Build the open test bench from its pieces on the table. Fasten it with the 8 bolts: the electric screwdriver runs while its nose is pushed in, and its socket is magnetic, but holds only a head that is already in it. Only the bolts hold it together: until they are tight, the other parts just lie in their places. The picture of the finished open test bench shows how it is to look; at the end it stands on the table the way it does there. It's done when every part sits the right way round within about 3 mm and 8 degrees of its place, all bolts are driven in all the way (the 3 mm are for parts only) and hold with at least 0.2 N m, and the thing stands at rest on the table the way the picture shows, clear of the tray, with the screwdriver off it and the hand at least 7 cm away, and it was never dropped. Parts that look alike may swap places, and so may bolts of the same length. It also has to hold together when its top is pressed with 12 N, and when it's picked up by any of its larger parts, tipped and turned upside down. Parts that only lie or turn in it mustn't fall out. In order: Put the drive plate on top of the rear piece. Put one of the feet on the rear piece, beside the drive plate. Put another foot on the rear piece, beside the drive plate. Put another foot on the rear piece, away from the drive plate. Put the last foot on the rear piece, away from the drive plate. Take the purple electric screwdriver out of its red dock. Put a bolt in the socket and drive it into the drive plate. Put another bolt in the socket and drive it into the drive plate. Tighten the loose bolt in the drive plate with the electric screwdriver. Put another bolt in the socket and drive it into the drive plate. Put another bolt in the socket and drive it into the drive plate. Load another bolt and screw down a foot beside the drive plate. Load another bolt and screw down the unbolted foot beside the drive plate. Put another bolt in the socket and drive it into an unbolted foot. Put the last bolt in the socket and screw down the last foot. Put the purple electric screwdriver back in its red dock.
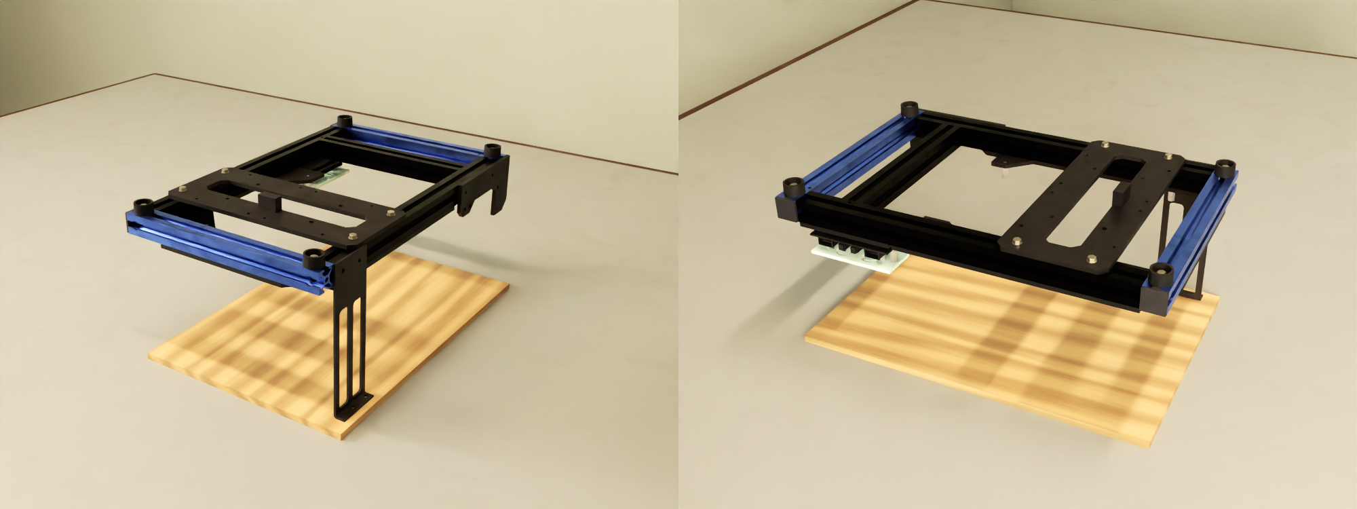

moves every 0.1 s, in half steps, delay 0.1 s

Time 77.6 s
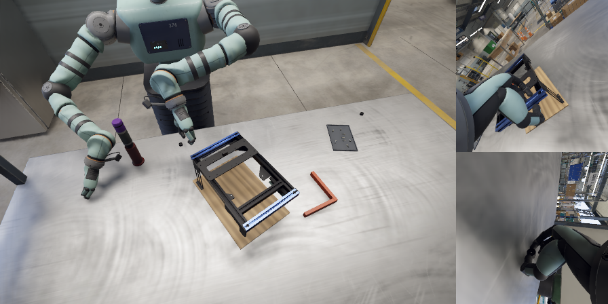C551 R362684358435575488517499402006t515525590i516550591m505537556e334628433 L462642378498600491437506577012t515478591i514443592m506463562e513586436

Rt500496501i500504501
Rt500492501i499511501m500500502
Rt499492501i498512501m500500504
Rt500493501i498511501m500500505
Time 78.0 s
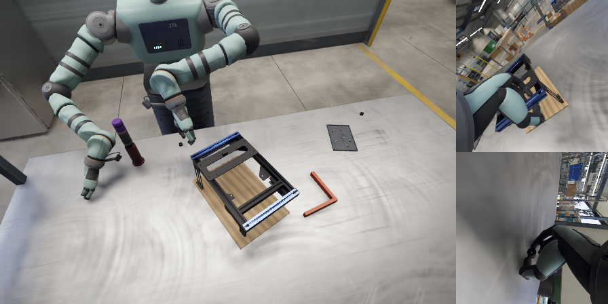C551 R362684358435575488517499402014t514519590i515556591m505537557e334628433 L462642378499600491437506577012t515478591i514443592m506463562e513586436

Rt500496501i498507501m500500504
R500500502502500498500t500499500i499501500
R499498504502500491500t501503500i501495500m500500499
R499498504504500483500t501504500m500500497
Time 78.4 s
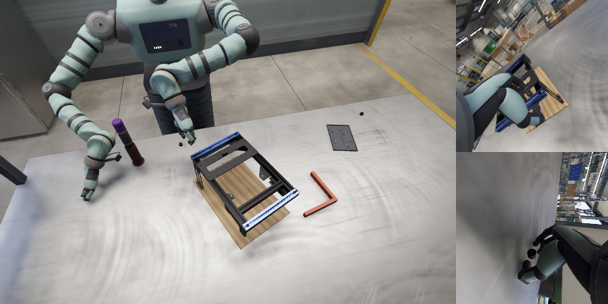C551 R362684358436576488517500402022t513516590i514563591m505537562e334628433 L462642378499600491437506577012t515478591i514443592m506463562e513586436

R498498502506500474500
R498498502507500468500m500500497
R497496503507500466500i500498500m500500497
R497496503506500464500t500501500i500498500
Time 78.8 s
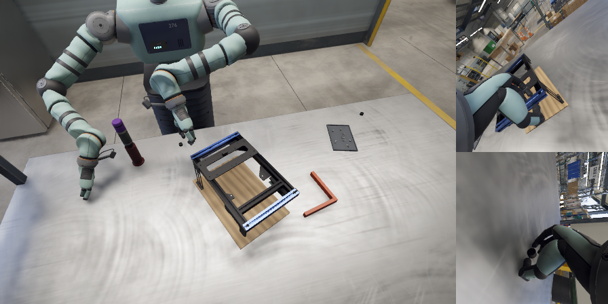C551 R362684359453588492517500402015t514520590i514559591m505537558e330625435 L462642378499600491437506577012t515478591i514443592m506463562e513586436

R498496500508500463500t500502500
R498496500508500463500t500499500i500502501m500500505e481480506
R498496500508500463500i499504501
R498496502508500463500m500500505
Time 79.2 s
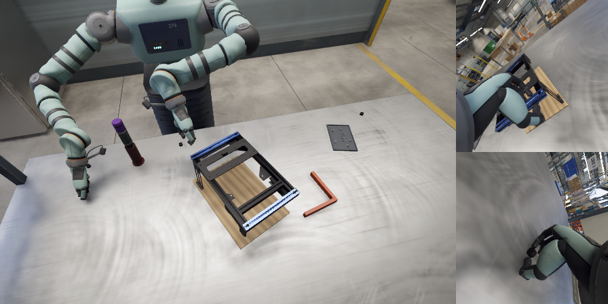C551 R362685359476597497517501402014t514521590i514557591m505537557e325621438 L462642378499600491437506577012t515478591i514443592m506463562e513586436

R498498502506500464500i499503501
R498498502506500464500
R498498500508500463500
R500500500508500463500
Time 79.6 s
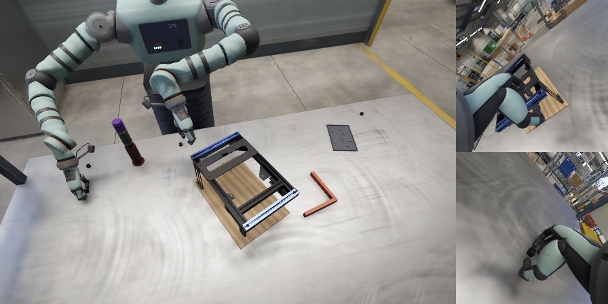C551 R362685359507600503518502402017t514519590i514561591m505537562e321619440 L462642378499600491437506577012t515478591i514443592m506463562e513586436

R500500502507500466500
R499500504506500472500i500501501
R501500504504500481500
R501500504502500489500i500500501
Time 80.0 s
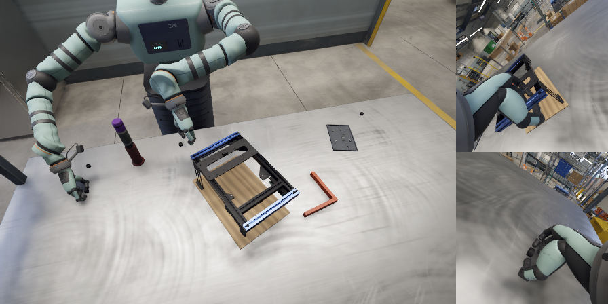C551 R362685358530595507518502402017t514519590i514561591m505537562e321620441 L462642378498600491437506577012t515478591i514443592m506463562e513586436

R503500503501500496500
hold
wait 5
R502500502
hold
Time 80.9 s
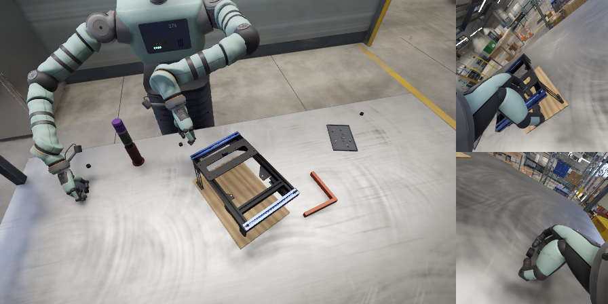C551 R363685358534594508518501402016t514519590i514560592m505537562e321621442 L462642378499600491437506577012t515478591i514443592m506463562e513586436

R502500502i499500500
R502500502t500502500i500498500
Rt501505500i501495500
hold
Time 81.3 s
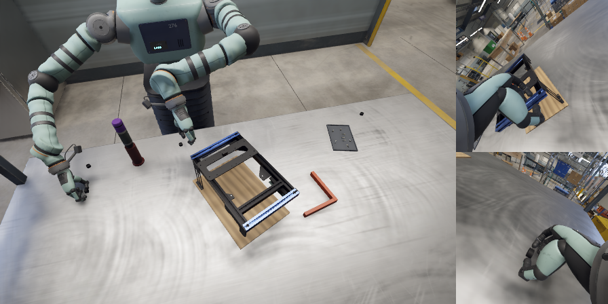C551 R363685358533594508518501402016t514519590i514559591m505537562e321622442 L462642378499600491437506577012t515478591i514443592m506463562e513586436

Ri500495500
Ri500495500
R503498503499500506500t500502500
R503496503498500511500t500502500i501495500
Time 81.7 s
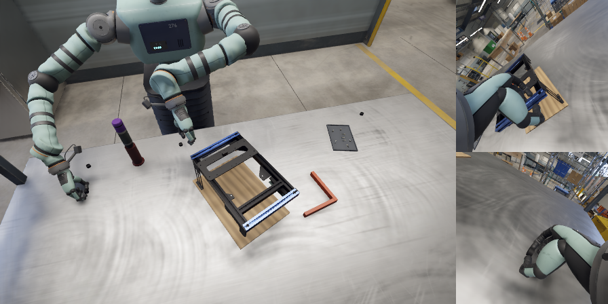C551 R363685358533594508518502402008t515524590i515553591m505537562e321622442 L462642378499600491437506577012t515478591i514443592m506463562e513586436

R503494503496500519500t500503500i501495500
R503492503496500528500t499500500i500499500
R503492503495500532500t500502499i500499498m500500498
R503492503493500534500m500500497
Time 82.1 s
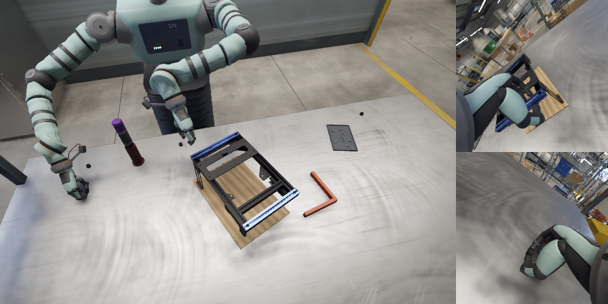C551 R362685358520598506518502402006t515524591i515550592m505537562e321618440 L462642378499600491437506577012t515478591i514443592m506463562e513586436

R503494503491500535500t501504499i501496499
R502494502491500535500t500503499m500500497
R502494502493500534500
R505496503494500536500m500500497
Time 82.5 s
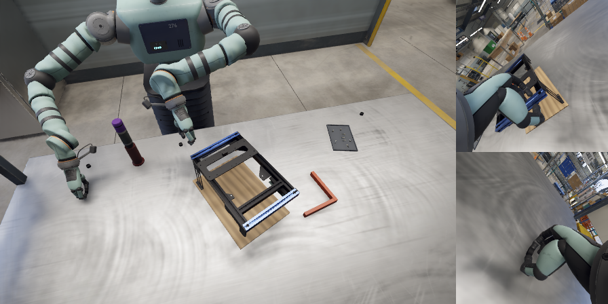C551 R362684358494600500517501402005t515525590i516550592m506537559e322618439 L462642378499600491437506577012t515478591i514443592m506463562e513586436

R503496503492500537500i500497498
R502496502491500535500
R504498501493500534500
R503500503494500536500
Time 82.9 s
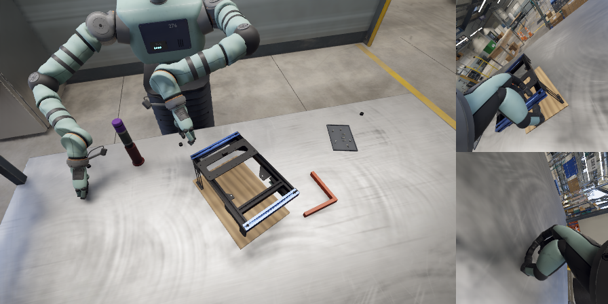C551 R361684358471596496517501401005t515525590i515549592m506537556e326620436 L462642378499600491437506577012t515478591i514443592m506463562e513586436

R503500503493500534500e527514484
R505500503492500530500t501503499
R502500502495500524500
R500498502498500517500t500502499
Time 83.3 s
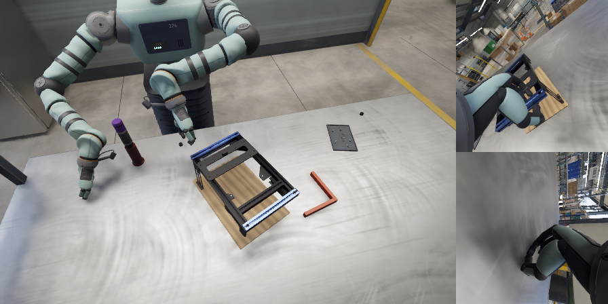C551 R361684358445583490517500401005t515526590i515549591m506537556e331623433 L462642378499600491437506577012t515478591i514443592m506463562e513586436

R500498502498500509500t500501500i500499500
Rt500499500i500501500
Rt500498500i500501500
Rt500498500i500502500
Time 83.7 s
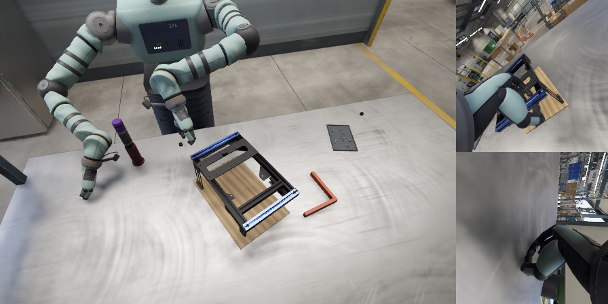C551 R361684358439579489517499401005t515525590i515550591m506537556e333625432 L462642378499600491437506577012t515478591i514443592m506463562e513586436

Rt500497500i500503500
R501498504t499495500i499507500m500500501
Rt499492500i498510500m500500503
Rt499493501i498510501m500500504
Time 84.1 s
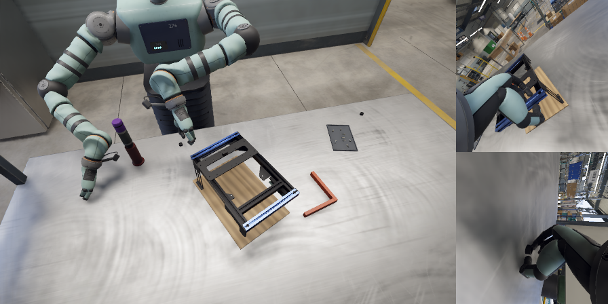C551 R361684358439579489517500401010t514522590i515553591m506537556e333625432 L462642378499600491437506577012t515478591i514443592m506463562e513586436

Rt500497501i499508501m500500504
R500496502t500501501i499504501m500500504
R498492500502500498500t500501500i500498500m500500502
R498488500502500491500t501503499i501495499m500500499
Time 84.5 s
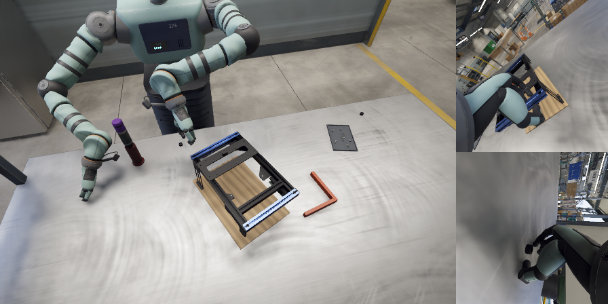C551 R361684358439579489517500401021t513516591i513563592m506536561e333625433 L462642378499600491437506577012t515478591i514443592m506463562e513586436

R496482501503500485500i501495499m500500497
R494480501503500479500i500496499
R494484501506500472500t500502500i500498500m500500497
R494490501507500468500t500500501i500502501m500500503
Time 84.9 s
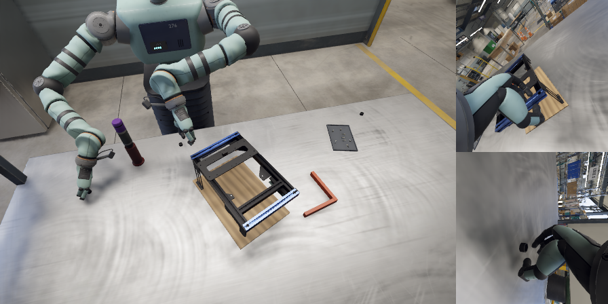C551 R360681358448585491517500401015t514519590i514558591m506537560e329622434 L462642378499600491437506577012t515478591i514443592m506463562e513586436

R494492499507500468500
R494492499505500468500
R494494499505500468500
R494496501507500468500
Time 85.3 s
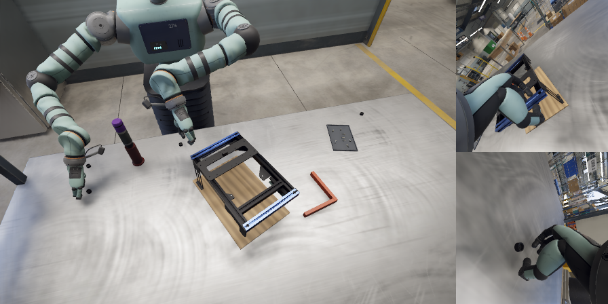C551 R359681357470595496517501402016t514519591i514559592m506536562e324618437 L462642378499600491437506577012t515478591i514443592m506463562e513586436

R494494501508500470500
R496494501506500472500e493488504
R498496500503500479500
R498496500501500487500
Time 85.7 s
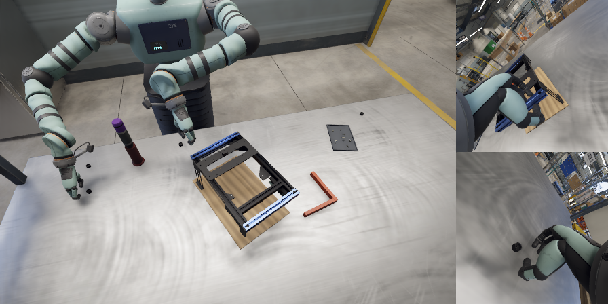C551 R359681357493600501518502402016t514519591i514560592m506536562e321615439 L462642378499600491437506577012t515478591i514443592m506463562e513586436

R498496502501500494500
hold
hold
hold
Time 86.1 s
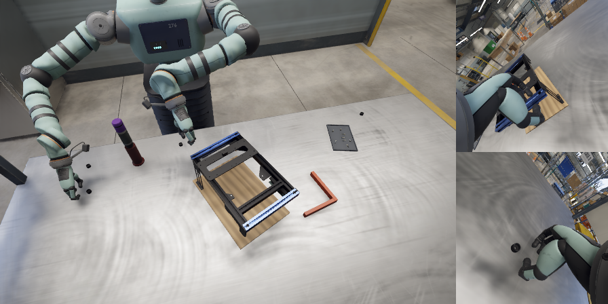C551 R358681357499600502518502402016t514519591i514560592m506536562e320615439 L462642378499600491437506577012t515478591i514443592m506463562e513586436

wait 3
R503496503
R507496505
R514496507
R523496509
R525498511
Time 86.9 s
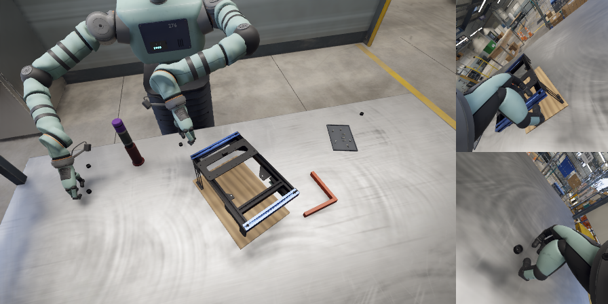C551 R360681358499600501518502402016t514519591i514560592m506536562e321615439 L462642378499600491437506577012t515478591i514443592m506463562e513586436

R521504510
R514508507
R507508503
R502506502
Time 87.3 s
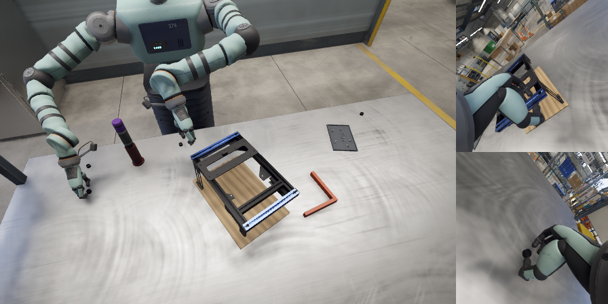C551 R364682359499600502518502402016t514519591i514560592m506536562e322617439 L462642378499600491437506577012t515478591i514443592m506463562e513586436

hold
hold
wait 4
R500500502
R500504502
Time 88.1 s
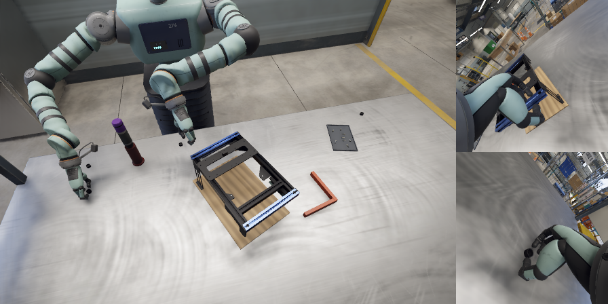C551 R364684359499600502518502402016t514519591i514560592m506536562e322617439 L462642378499600491437506577012t515478591i514443592m506463562e513586436

R503506503
R503504503
hold
R500502502
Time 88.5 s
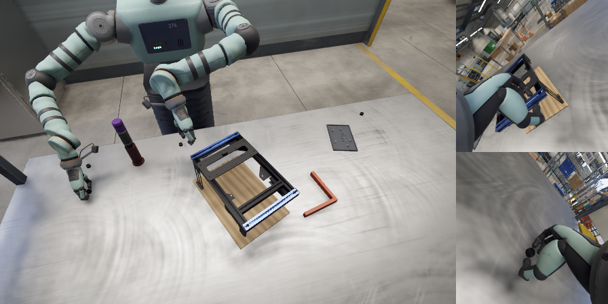C551 R364685359500600501517501402016t514519591i514559591m506536562e322618439 L462642378499600491437506577012t515478591i514443592m506463562e513586436

hold
R500496502i499501501
hold
hold
hold
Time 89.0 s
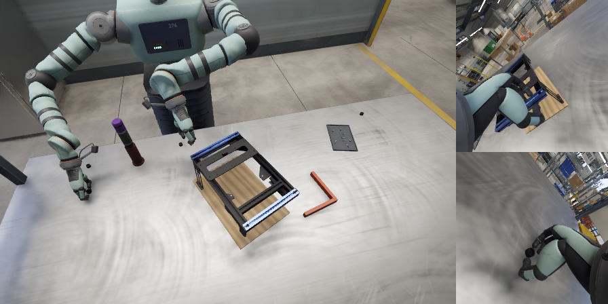C551 R364685358499600501518502402016t514519591i514559591m506536562e322618439 L462642378499600491437506577012t515478591i514443592m506463562e513586436

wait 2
R501498504t500502500i500499501
Rt500505500i500495500
hold
Ri500495500
Rt500502500i500495500
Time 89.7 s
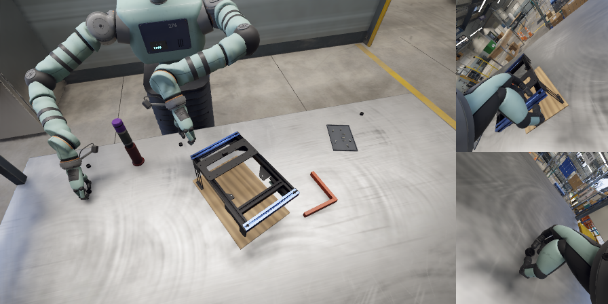C551 R364685359499600501518502402010t514523591i514555591m506536562e322618439 L462642378499600491437506577012t515478591i514443592m506463562e513586436

hold
Rt500502500i500495501
Rt500503500i500496501
Rt500499500i500499500
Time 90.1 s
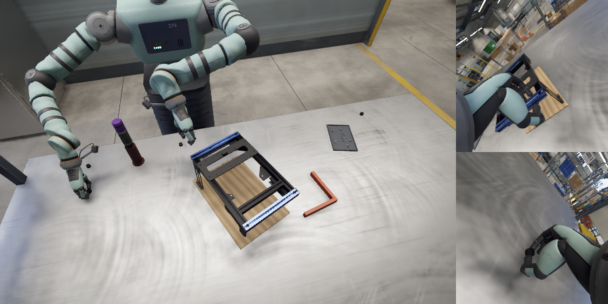C551 R364685359499600501518502402007t514525591i515551591m506536562e322618439 L462642378499600491437506577012t515478591i514443592m506463562e513586436

Rt500500499i500499499m500500499
Rm500500498
R503494503t501503499i501498499m500500497
R503488503
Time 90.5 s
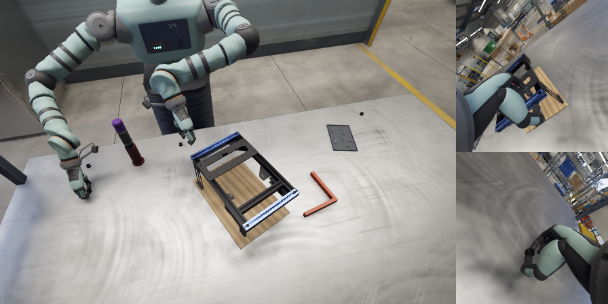C551 R364685359499600502518502402006t514525590i515550591m506537561e322618439 L462642378499600491437506577012t515478591i514443592m506463562e513586436

R500474502m500500498
R500462500t500502499
R500452502
R500450502m500500499
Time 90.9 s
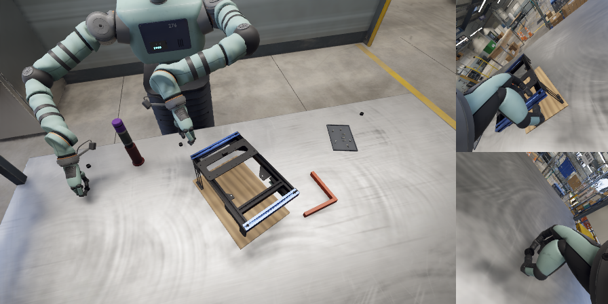C551 R364680359499600501518502402006t515525590i516550591m506537559e321616439 L462642378499600491437506577012t515478591i514443592m506463562e513586436

R502464502
R502484502
hold
hold
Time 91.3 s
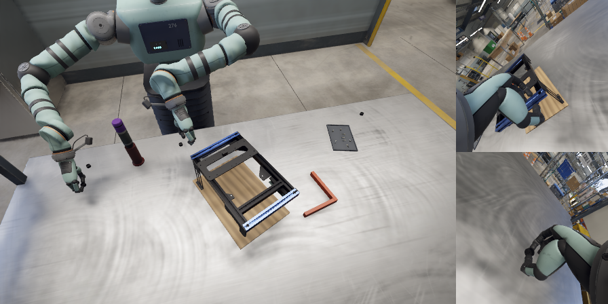C551 R364674359499600501518502402005t514526590i516550591m506537558e320612439 L462642378499600491437506577012t515478591i514443592m506463562e513586436

R501496504
hold
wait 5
Rt501501500
Ri500498499
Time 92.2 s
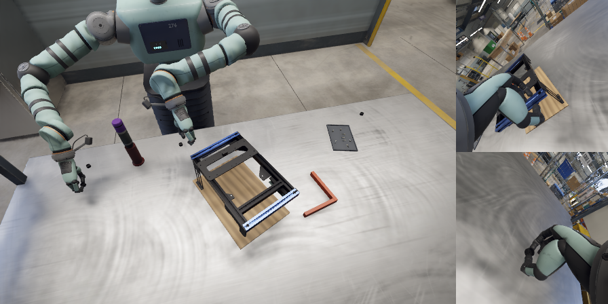C551 R364674359499600502518502402005t514526590i516550591m506537558e320612439 L462642378499600491437506577012t515478591i514443592m506463562e513586436

hold
hold
hold
hold
